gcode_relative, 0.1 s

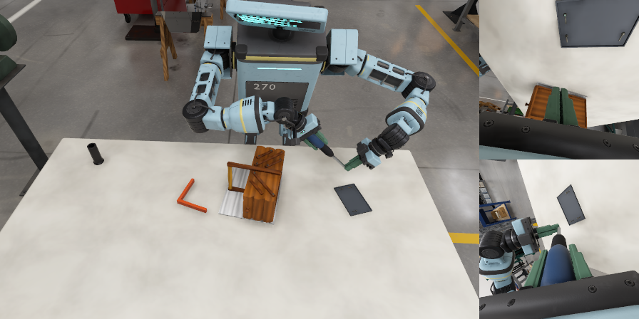R 410 153 1026, 0 71 -71, 0 -71 -71, 34. L 411 285 909, 0 -60 -80, 100 0 0, 2. Base. Camera 1283 -98 1823, -70 -4 -71, -5 100 0

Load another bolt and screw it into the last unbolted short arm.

T1 G91 G1 X0.0 Y0.0 Z0.0 A0.0 B0.0 C0.0 S0.6
T2 G91 G1 X-0.4 Y-1.5 Z1.6 A0.0 B0.0 C0.0 S0.0
